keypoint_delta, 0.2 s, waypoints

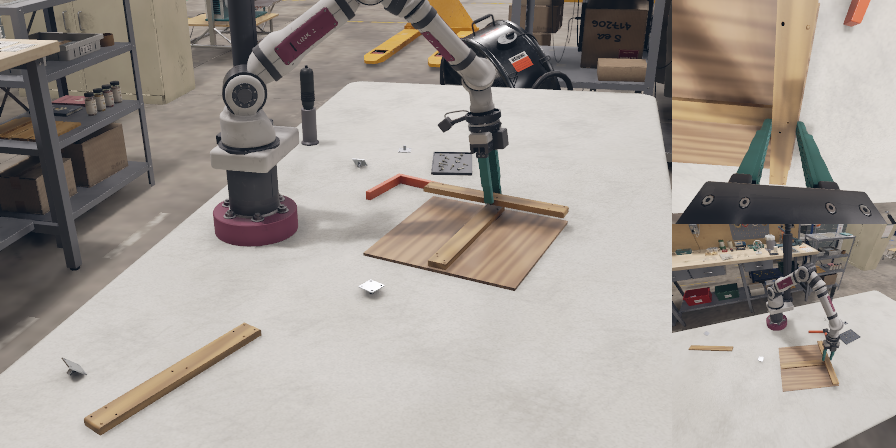R 300 612 1477, 15 99 -9, 52 0 85, 34. Camera 1419, -1 41 91, 100 4 0

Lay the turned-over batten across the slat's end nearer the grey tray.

R501507502519500530484500472
